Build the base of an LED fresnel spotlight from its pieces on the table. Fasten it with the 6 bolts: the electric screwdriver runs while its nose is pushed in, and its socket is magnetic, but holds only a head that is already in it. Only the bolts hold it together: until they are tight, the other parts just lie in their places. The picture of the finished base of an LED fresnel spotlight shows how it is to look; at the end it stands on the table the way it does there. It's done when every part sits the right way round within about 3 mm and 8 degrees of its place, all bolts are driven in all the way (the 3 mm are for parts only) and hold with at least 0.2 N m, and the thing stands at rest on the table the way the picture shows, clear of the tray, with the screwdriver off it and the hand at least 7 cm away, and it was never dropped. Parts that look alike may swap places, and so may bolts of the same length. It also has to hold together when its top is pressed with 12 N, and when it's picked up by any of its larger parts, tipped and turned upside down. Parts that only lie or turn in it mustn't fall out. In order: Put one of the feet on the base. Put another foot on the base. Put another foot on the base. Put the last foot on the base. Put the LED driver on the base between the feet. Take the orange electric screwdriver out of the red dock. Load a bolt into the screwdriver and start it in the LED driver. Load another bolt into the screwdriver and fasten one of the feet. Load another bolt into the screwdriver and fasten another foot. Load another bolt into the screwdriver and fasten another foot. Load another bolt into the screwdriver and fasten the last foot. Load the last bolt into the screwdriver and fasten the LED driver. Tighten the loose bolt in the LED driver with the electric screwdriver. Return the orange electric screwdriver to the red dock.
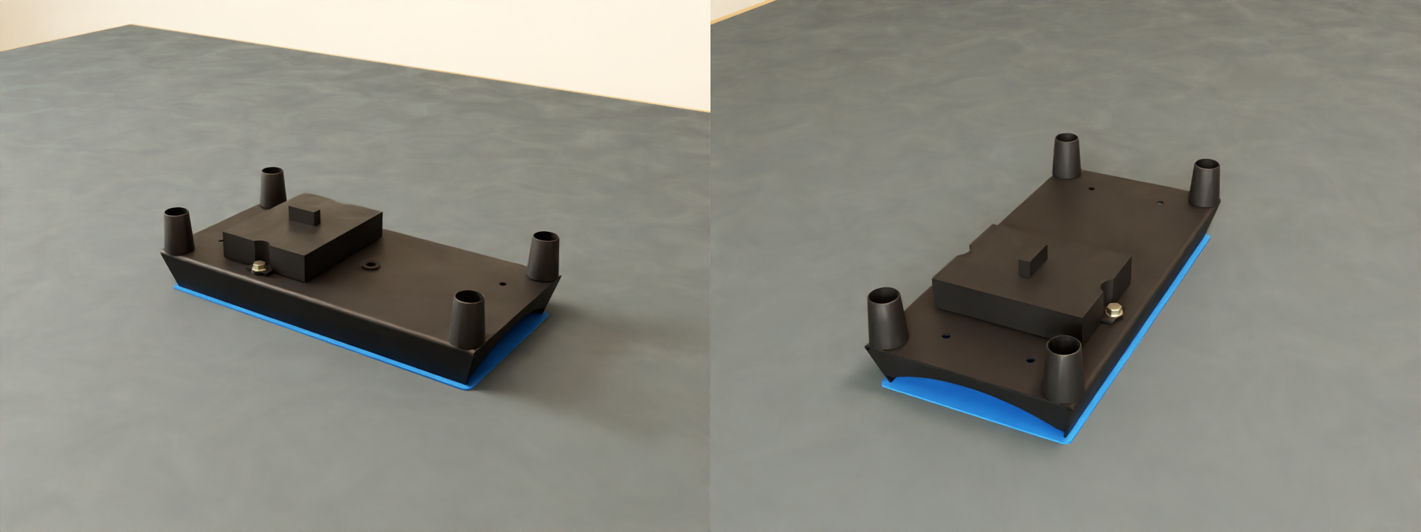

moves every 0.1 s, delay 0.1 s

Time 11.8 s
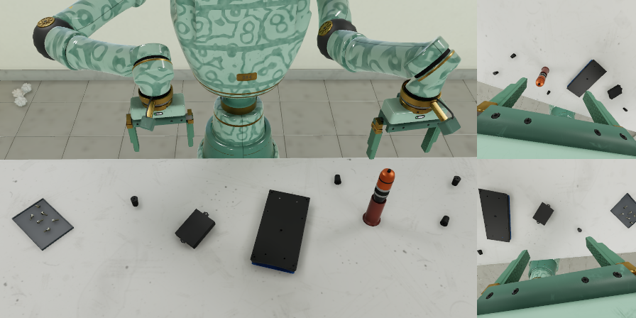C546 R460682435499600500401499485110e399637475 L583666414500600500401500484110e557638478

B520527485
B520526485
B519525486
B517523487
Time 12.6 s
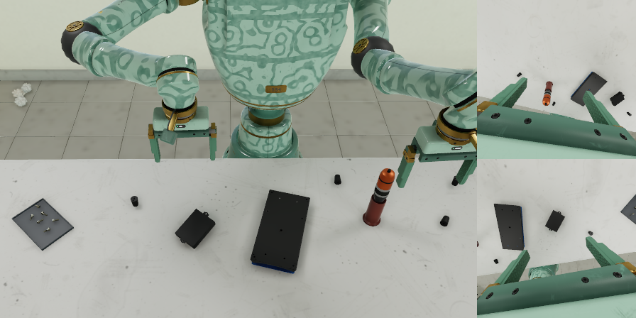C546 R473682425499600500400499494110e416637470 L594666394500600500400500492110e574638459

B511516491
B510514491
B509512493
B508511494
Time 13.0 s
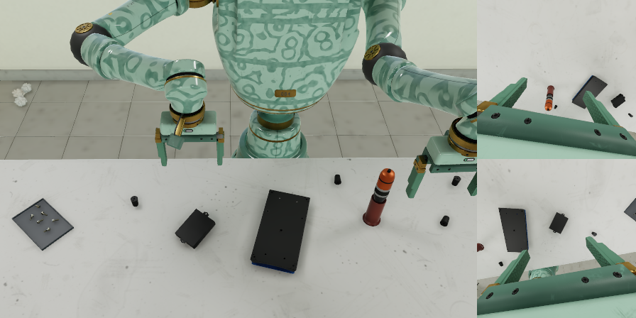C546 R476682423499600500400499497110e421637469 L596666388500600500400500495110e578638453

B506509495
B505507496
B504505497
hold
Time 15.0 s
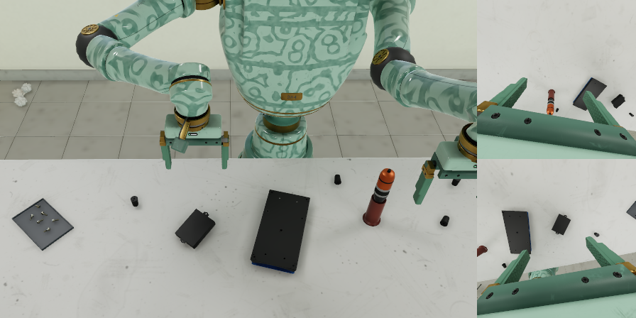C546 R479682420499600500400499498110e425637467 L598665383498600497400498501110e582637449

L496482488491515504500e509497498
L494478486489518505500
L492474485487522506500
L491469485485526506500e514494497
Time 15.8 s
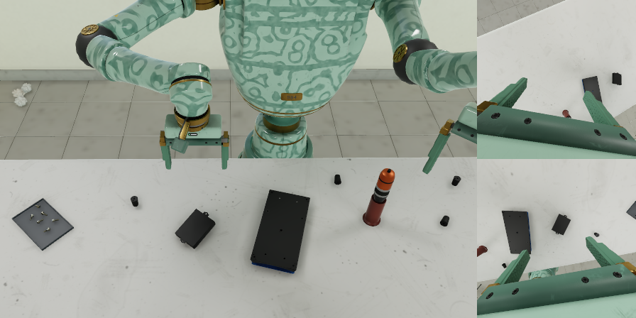C546 R479682420499600500400499498110e425637467 L591640372472590468426501568110e592631447

L512454494480511506500e537497499
L533458495485491509500e549504503
L538467500491481512500e555508507
L531478506495481513500e557509512
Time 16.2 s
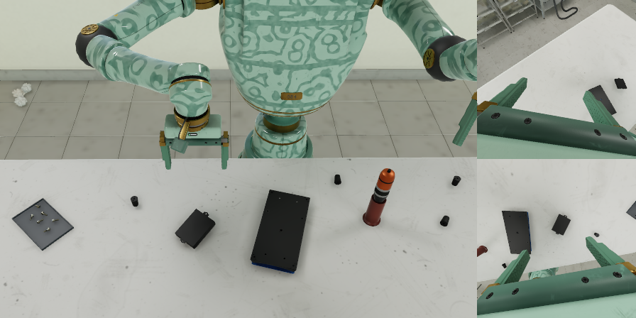C546 R479682420499600500400499498110e425636467 L599621370463577448431515571110e608629447

L529487512498484509500e559507518
L534497520500485501500e558503523
L541506526502486495500e557500528
L542516531504487492500e555498533
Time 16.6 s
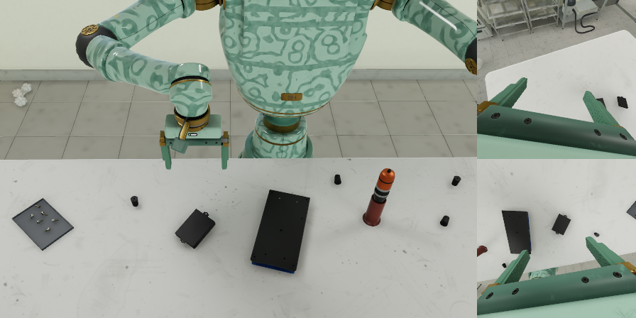C546 R479682420499600500400499498110e425637467 L613617376472573437415512551110e633632454

L539528534508487492500e550497537
L535538537511488494500e546496540
L534547542514488495500e542496543
L532552546516488496500e535496543
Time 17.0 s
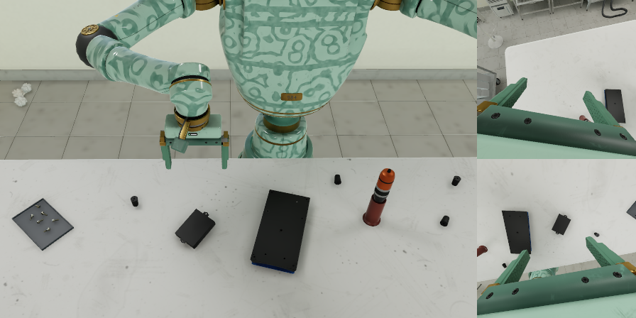C546 R479682420499600500400499498110e425637467 L629631391492582443408517537110e655631470

L530554551517488498500e531495545
L527554555518487500500
L524552557519487501500e521496542
L520547556518488502500
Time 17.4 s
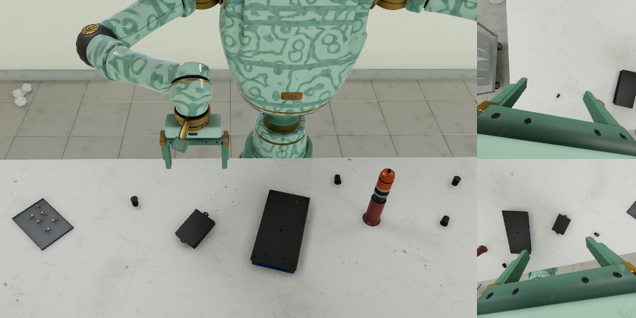C546 R479682420499600500400499498110e425637467 L641654413503594465403512523110e669630490

L515541555516488503500
L511536552515489503500
L508530547514490503500
L505522538511491503500
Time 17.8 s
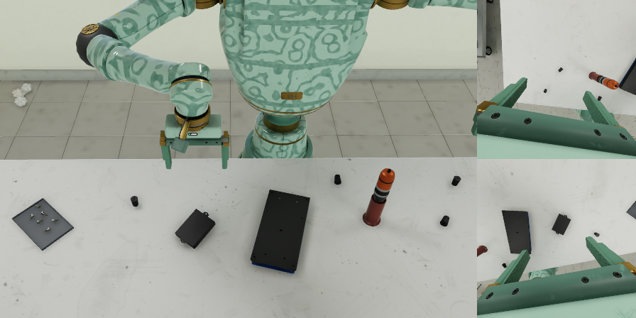C546 R479682420499600500400499498110e425637467 L647671436503599488400504508110e675628507

L503517531509493502500
L502511522506495502500
L501506513504497501500
hold
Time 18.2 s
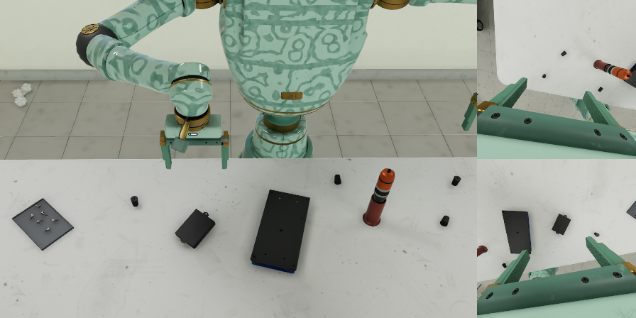C546 R479682420499600500400499498110e425637467 L648677447500600498400500500110e676627515

L500500501
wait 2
L500500501
R500504500e499497499 L500504500e500505500
R500512500e497497498 L500512500e500513499
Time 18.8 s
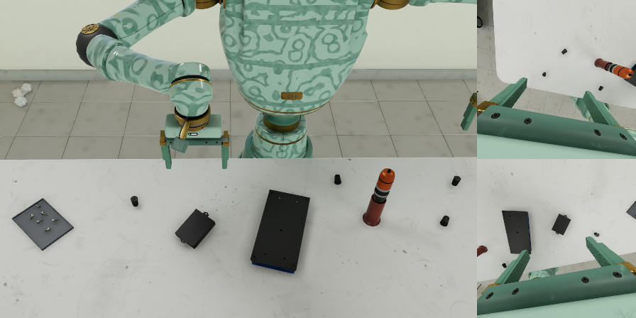C546 R479682420499600500400499498110e425636467 L648678449500600500400500499110e676627515

R500520500 L500520500e500520499
R499524500e496510496 L500524500e501523499
R499524500 L500524500e501523499
R500520500e497510496 L500521501e501519499
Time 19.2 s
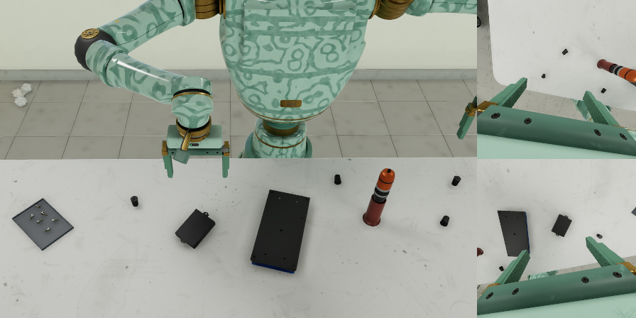C546 R479690420499600500400499498110e423639466 L648686448500600500400500499110e677635515

R500514501 L500514501
L500504500e500504501
Re499496499
R500500501
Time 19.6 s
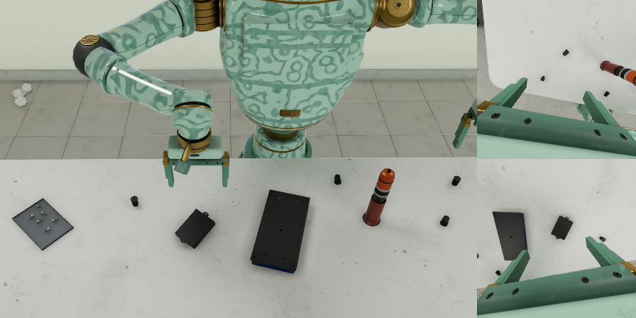C546 R479696420499600500400499498110e422642465 L648692448500600500400500499110e677640515

hold
hold
hold
hold
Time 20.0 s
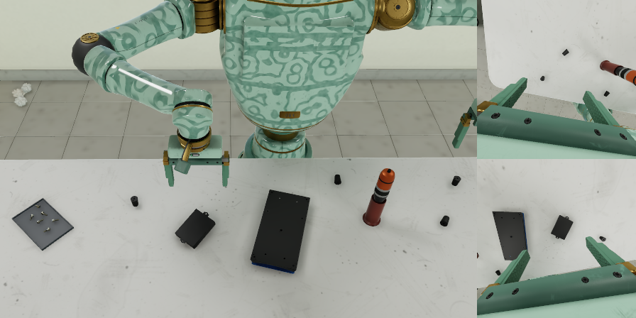C546 R479696420499600500400499498110e422641465 L647693448500600500400500499110e677641515

hold
L500500501
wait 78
L500500501500500500493
L502506504
L504513508500500500478
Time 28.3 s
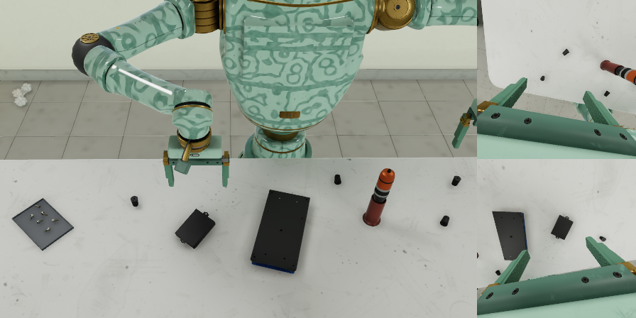C546 R479696420499600500400499498110e422641465 L648693449500600500400500499110e677640515

L507523514
L511531519500500500460
L513536521
L513538522499500500468
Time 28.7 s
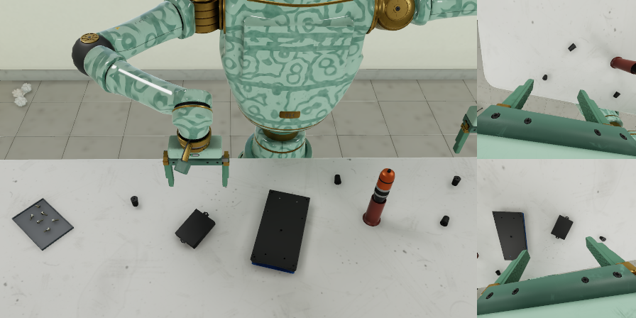C546 R479696420499600500400499498110e422641465 L651703454500600501400500499086e677633520

L512538523
L510536523500500500490
L508535520
L509536515500500500496
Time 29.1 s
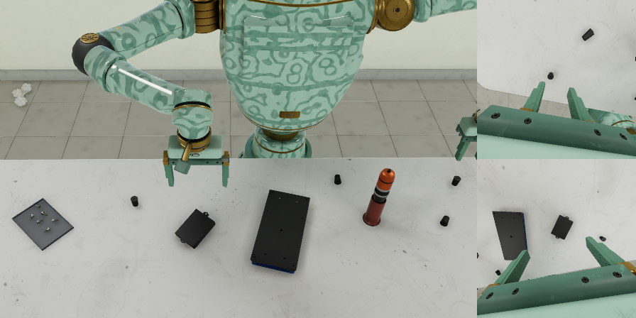C546 R479696420499600500400499498110e422641465 L656720464500600500400500499044e676629523

L507534510
L504529506
L501522503
L500515501
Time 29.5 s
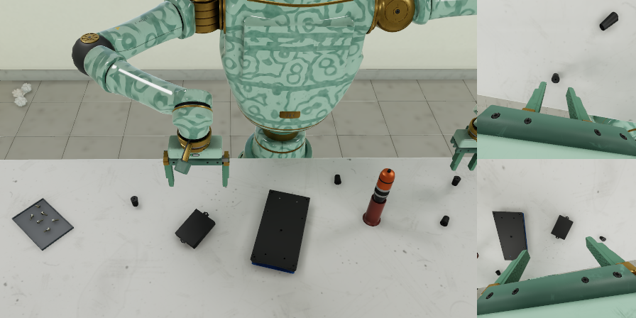C546 R479696420499600500400499498110e422641465 L659736469500600501400500499040e677634521

L500507500
hold
L500500501
hold
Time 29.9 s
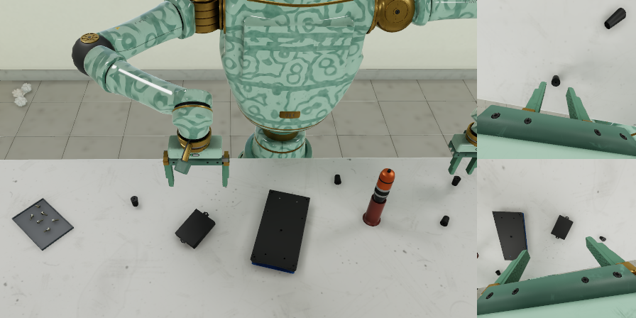C546 R479696420499600500400499498110e422641465 L659739469500600500400500499040e677637520

hold
L500499500
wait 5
L500504500499499500494
L501512499
